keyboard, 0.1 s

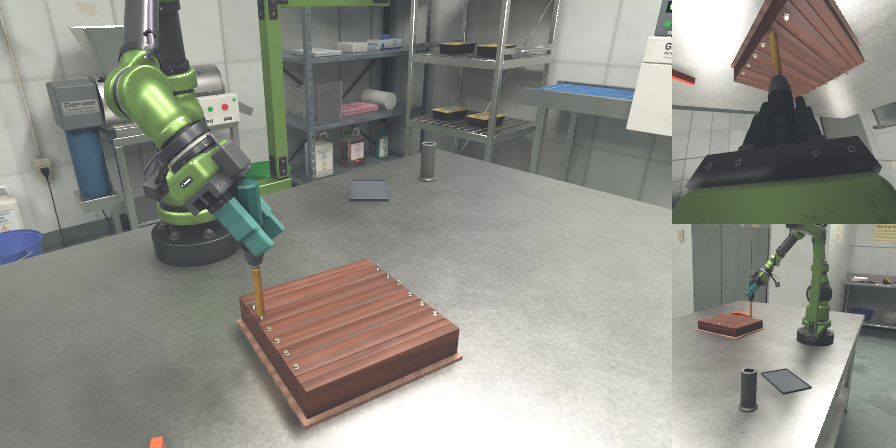R -92 256 535, 62 78 -12, 20 -1 98, 33. Camera 432, -1 41 91, 100 2 0

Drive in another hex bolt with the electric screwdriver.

> x33
